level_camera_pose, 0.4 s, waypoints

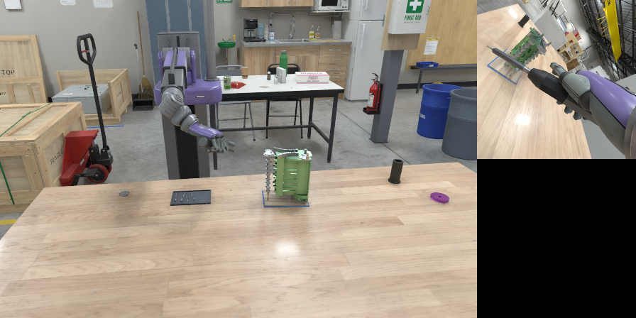R -75 459 996, 19 94 -30, 95 -25 -20, 0, tips 65 96 79, 21 42 87, 5 33 81, -11 30 75, -28 36 71. Base. Camera 659, -1 42 91, 100 1 0
R481615499519594470595475480000t500500500i500500500m500500500r500500500l500500500 B500500500

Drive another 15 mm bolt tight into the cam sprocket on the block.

R497593497472586457592510461000t499499501i500499496m500499494r500500496l500500498
